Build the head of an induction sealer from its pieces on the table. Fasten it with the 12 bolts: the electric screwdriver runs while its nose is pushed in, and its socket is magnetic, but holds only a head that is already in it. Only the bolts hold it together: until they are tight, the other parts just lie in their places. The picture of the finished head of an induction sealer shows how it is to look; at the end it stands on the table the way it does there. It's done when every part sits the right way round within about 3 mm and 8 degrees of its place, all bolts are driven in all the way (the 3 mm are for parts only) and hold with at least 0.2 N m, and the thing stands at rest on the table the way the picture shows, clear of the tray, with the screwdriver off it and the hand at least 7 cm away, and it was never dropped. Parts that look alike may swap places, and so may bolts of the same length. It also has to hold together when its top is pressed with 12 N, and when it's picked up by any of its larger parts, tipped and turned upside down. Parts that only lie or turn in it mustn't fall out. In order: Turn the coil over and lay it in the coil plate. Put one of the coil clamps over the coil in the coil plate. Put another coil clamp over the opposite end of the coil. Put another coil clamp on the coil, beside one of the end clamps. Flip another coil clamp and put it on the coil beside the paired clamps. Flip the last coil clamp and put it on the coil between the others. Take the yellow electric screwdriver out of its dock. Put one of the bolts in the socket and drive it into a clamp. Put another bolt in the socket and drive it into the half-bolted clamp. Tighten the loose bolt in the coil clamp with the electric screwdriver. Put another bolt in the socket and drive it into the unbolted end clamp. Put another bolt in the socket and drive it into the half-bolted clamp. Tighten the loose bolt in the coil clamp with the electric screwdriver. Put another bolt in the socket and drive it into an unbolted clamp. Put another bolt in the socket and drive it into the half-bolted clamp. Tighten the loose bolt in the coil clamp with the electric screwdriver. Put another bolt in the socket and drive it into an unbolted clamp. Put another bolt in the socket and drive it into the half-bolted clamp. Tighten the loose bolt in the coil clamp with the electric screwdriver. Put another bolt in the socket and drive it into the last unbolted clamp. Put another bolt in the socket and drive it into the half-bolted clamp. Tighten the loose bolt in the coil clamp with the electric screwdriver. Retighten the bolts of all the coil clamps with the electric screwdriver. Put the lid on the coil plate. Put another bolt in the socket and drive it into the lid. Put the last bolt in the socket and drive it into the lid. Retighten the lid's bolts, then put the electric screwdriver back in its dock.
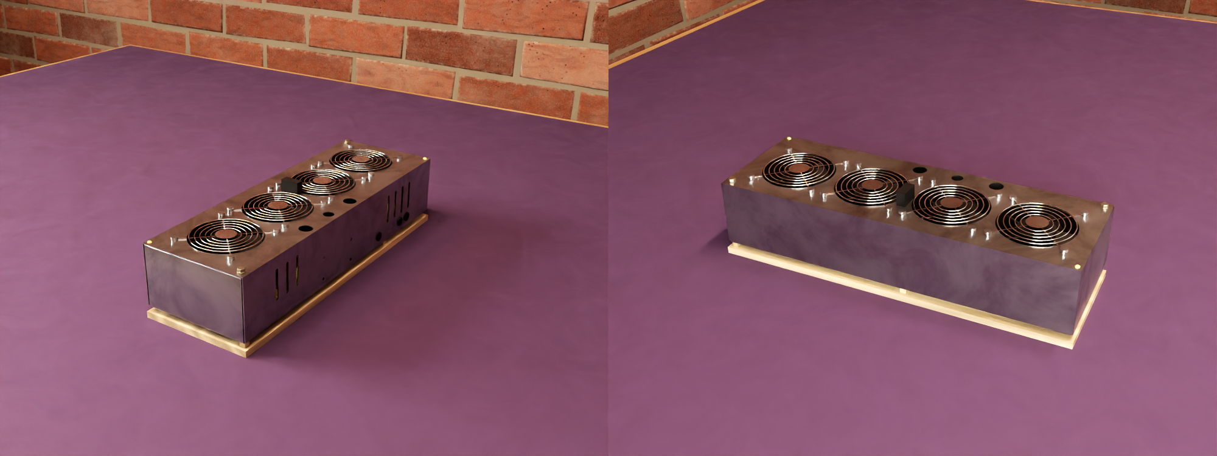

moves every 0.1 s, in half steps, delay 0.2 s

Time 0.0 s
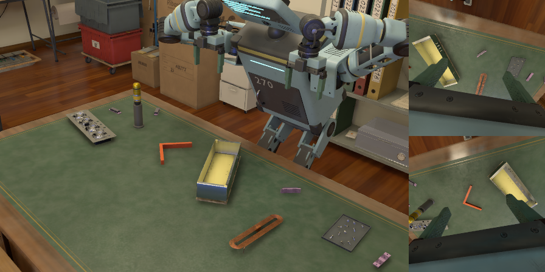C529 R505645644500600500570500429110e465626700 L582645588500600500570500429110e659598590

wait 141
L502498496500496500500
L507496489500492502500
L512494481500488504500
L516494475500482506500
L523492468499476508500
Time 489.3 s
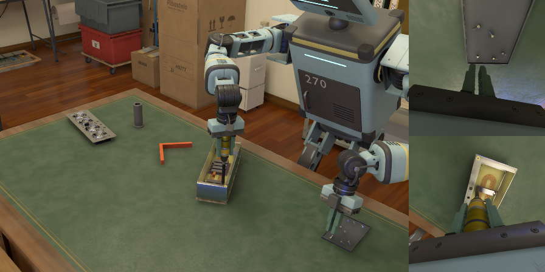C529 R519695572500600500404500471033e514627647 L598723508483596478561493421008e683662529

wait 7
R500500500
hold
R500502500
R500504500
R500504502
hold
R500502504
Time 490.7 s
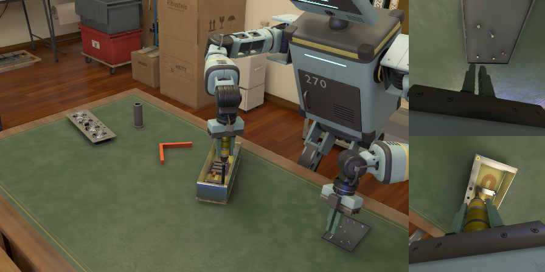C529 R519696572500600500404500471033e514627647 L598723508483596478561493421008e683662529

R498504500
hold
R498502500
R500502502
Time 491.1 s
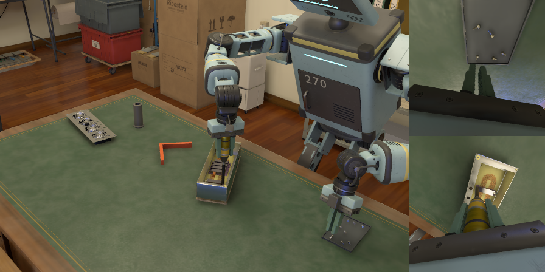C529 R519696572500600500404500470033e514628648 L598723508483596478561493421008e683662529

hold
R500502500
R500502498
hold
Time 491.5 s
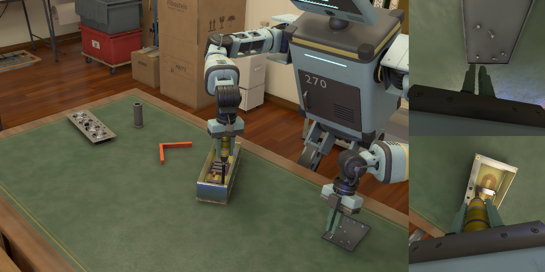C529 R519696572500600500404500470033e514628648 L598723508483596478561493421008e683662529

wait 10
R500502500
R500506500
R500508500
R500510500
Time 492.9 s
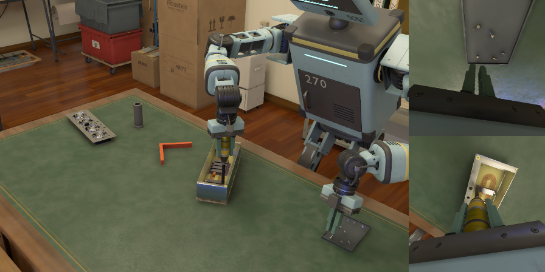C529 R519696572500600500404500471033e514628647 L598723508483596478561493421008e683662529

R500512500
hold
R500510498
hold
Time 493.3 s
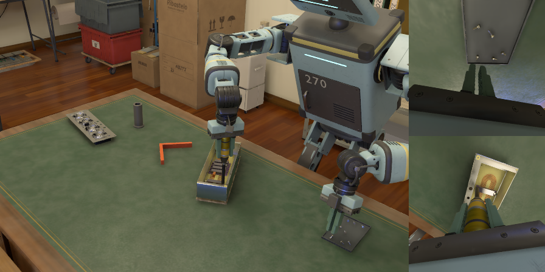C529 R519697572500600500404500471033e514628647 L598723508483596478561493421008e683662529

hold
hold
hold
R500510500
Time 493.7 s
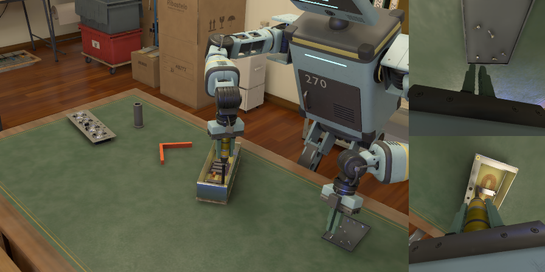C529 R519697572500600501404500471033e514628647 L598723508483596478561493421008e683662529

hold
hold
hold
R498510500
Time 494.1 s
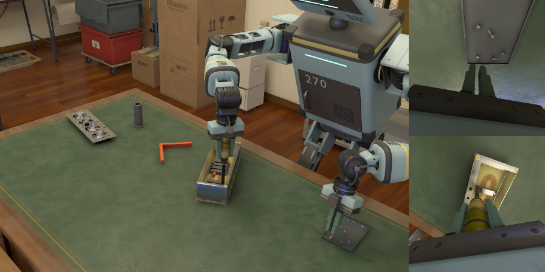C529 R519697572500600501404500471033e514628647 L598723508483596478561493421008e683662529

hold
R500510500
R500510500
hold
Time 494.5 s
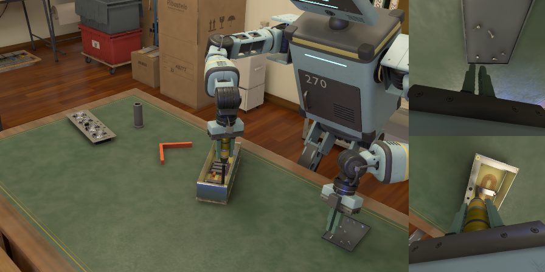C529 R519697572501600500404501471033e514628647 L598723508483596478561493421008e683662529

R500510500
R500512500
hold
hold
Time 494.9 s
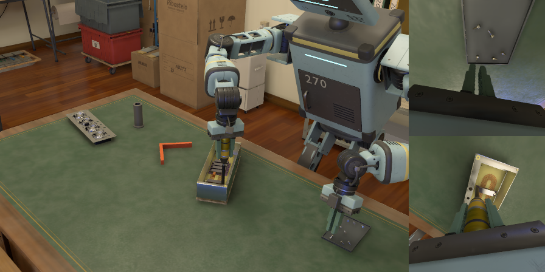C529 R519698572500600500404500471033e514628647 L598723508483596478561493421008e683662529

hold
hold
hold
hold
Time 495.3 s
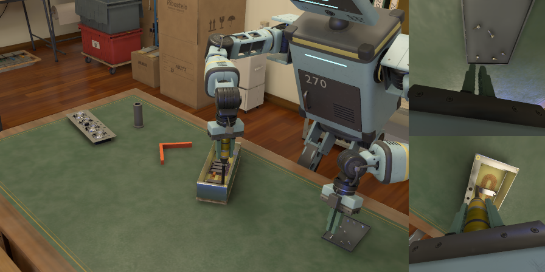C529 R519698572500600500404500471033e514629647 L598723508483596478561493421008e683662529

hold
hold
hold
hold
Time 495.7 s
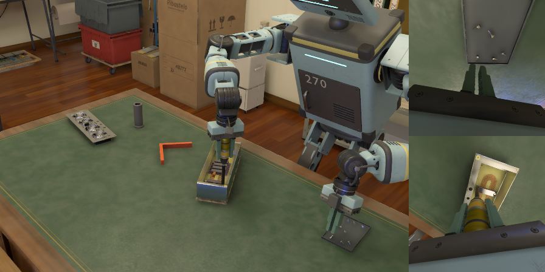C529 R519698572500600500404500471033e514629647 L598723508483596478561493421008e683662529

hold
hold
hold
hold
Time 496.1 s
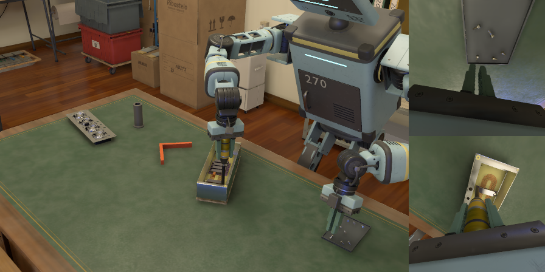C529 R519698572500600500404500471033e514629647 L598723508483596478561493421008e683662529

R500506500
R500500500
R500496502
hold
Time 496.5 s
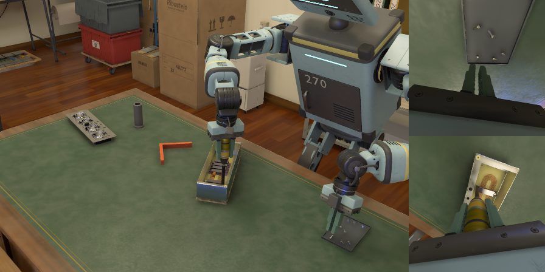C529 R519698572500600500404500470033e514628647 L598723508483596478561493421008e683662529

R500504500
R500510500
R500514500
R500512500
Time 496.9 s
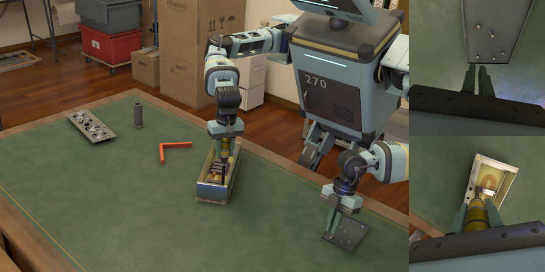C529 R519697572500600500404500470033e514628648 L598723508483596478561493421008e683662529

hold
R500510500
R500508500
R500500500
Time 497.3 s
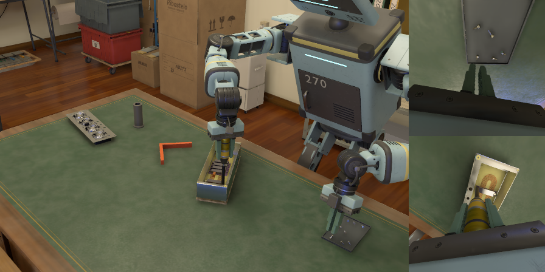C529 R519698572500600500405500470033e514629647 L598723508483596478561493421008e683662529

R500496500
hold
hold
R500502500
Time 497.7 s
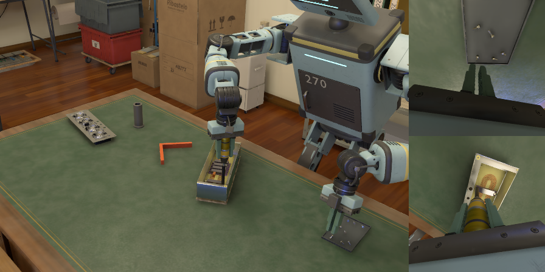C529 R519697572500600500404500470033e514628647 L598723508483596478561493421008e683662529

hold
hold
hold
hold
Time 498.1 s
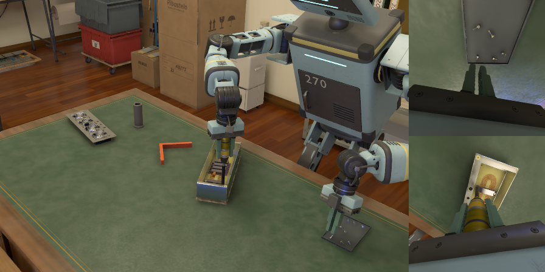C529 R519697572500600500404500470033e514628647 L598723508483596478561493421008e683662529

hold
hold
hold
hold
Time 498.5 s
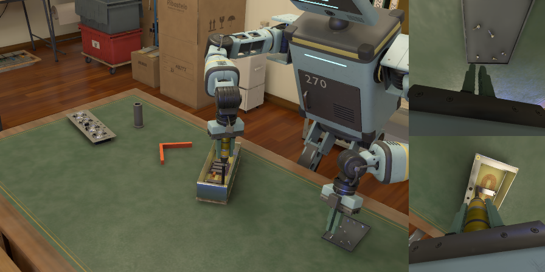C529 R519697572500600500404500470033e514628647 L598723508483596478561493421008e683662529

hold
R500496500
R500484500
R496476500
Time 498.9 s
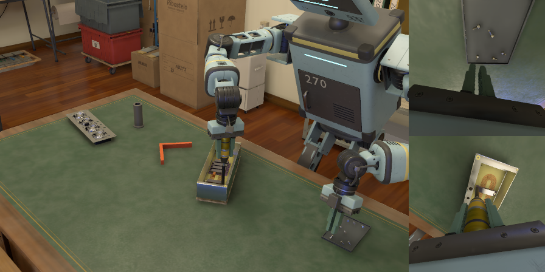C529 R519697572500600500404500471033e514628647 L598723508483596478561493421008e683662529

R488470501
R474478504
R455488509
R445498512
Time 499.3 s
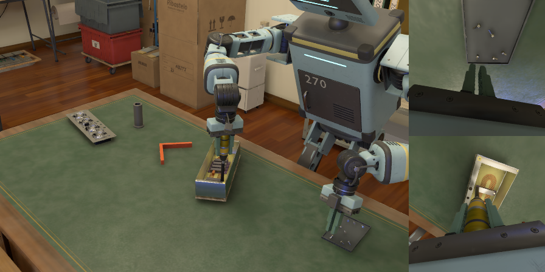C529 R518694572500600500404501470033e513627648 L598723508483596478561493421008e683662529

R443500512
R457506509
R475518506
R490520501
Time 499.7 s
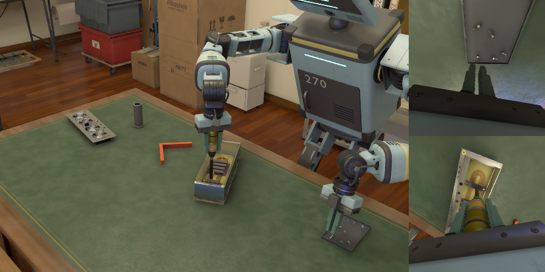C529 R506693575500600500404500471033e511627651 L598723508483596478561493421008e683662529

R496512500
R502508502
R504508502
hold
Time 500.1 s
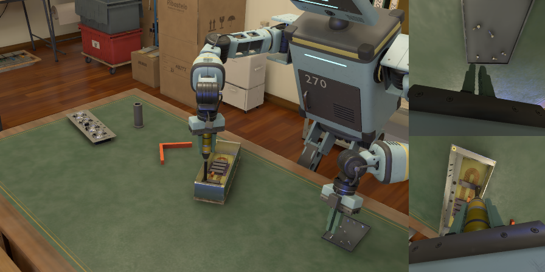C529 R504695575501600500404501471033e512629651 L598723508483596478561493421008e683662529

R504508498
hold
R500506498
R498508498
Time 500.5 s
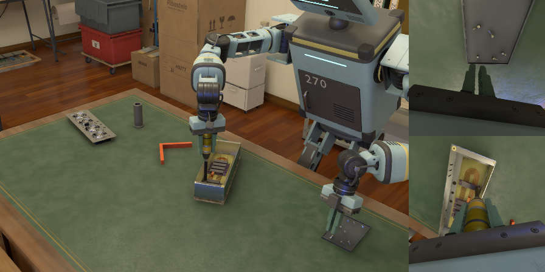C529 R504695575500600500404500471033e512629651 L598723508483596478561493421008e683662529

R500514500
R502516502
R502518502
R502518502
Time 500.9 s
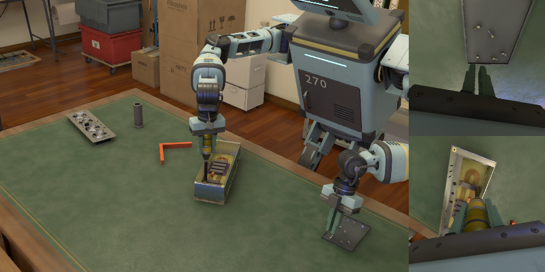C529 R504696575500600500404500471033e512629650 L598723508483596478561493421008e683662529

hold
hold
hold
R500520502
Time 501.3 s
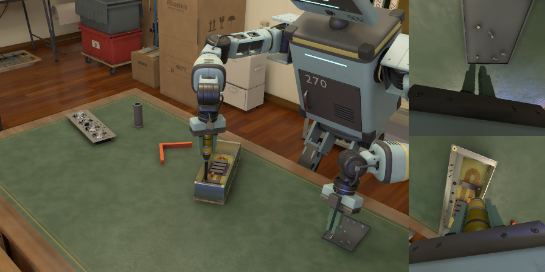C529 R504696575500600500404500471033e512629650 L598723508483596478561493421008e683662529

hold
hold
hold
hold
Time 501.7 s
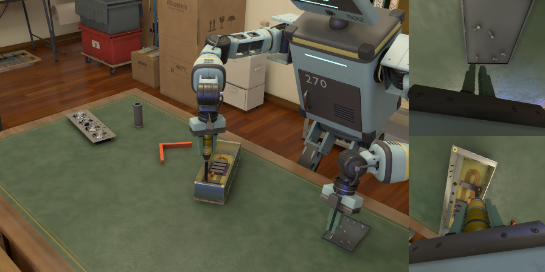C529 R504696575500600500404500471033e512629650 L598723508483596478561493421008e683662529

hold
R500522502
Re502504498
hold
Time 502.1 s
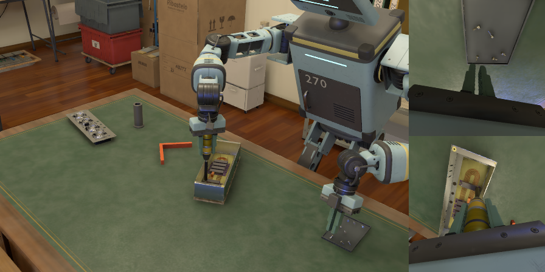C529 R504696575500600500404500471033e512629650 L598723508483596478561493421008e683662529

R504524502
hold
hold
hold
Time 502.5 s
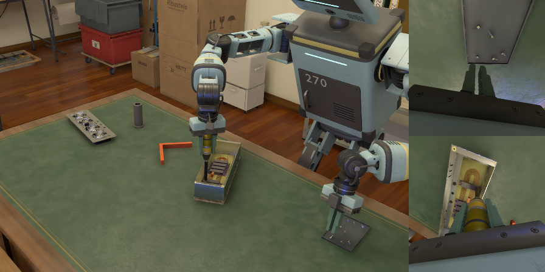C529 R504696575500600500404500471033e512629650 L598723508483596478561493421008e683662529

hold
hold
hold
hold
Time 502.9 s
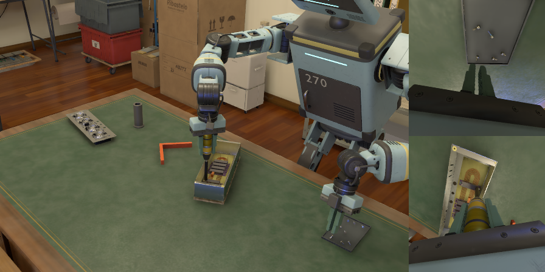C529 R504696575500600500404500471033e512629650 L598723508483596478561493421008e683662529

hold
R500520502
R500514502
R498512502
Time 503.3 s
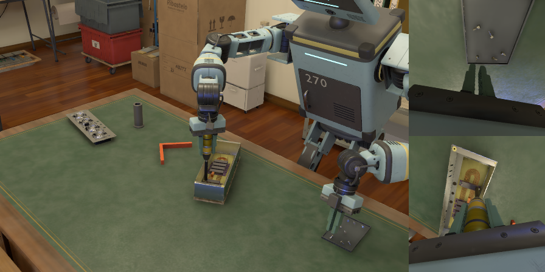C529 R504696575500600500404500471033e512629650 L598723508483596478561493421008e683662529

hold
R500516502
R502520502
R502524500
